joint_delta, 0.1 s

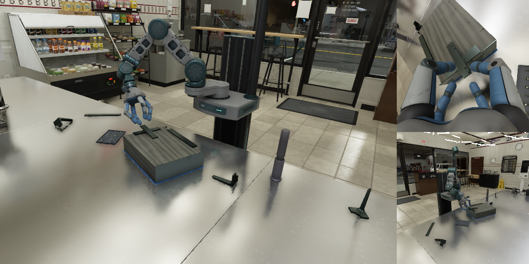R joints 14 39 37 111 -50 47 82, 523 -126 885, 17 63 -76, -16 -74 -65, 52, tips 0 -35 157, 36 0 158, 0 36 158, -36 0 157. Torso joints 588. Base. Camera 1307 776 1358, -74 -53 -41, -60 80 5

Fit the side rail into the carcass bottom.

R526497557473467497524500i500500500m500500500r500500500 B500500500
